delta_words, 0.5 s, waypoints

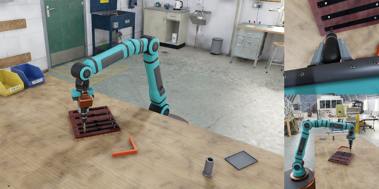R -291 686 1224, 0 100 0, 93 0 37, 32. Base. Camera 858, 2 43 90, 100 -5 0

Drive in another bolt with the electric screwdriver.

R down 7 tipaway 0 close 32
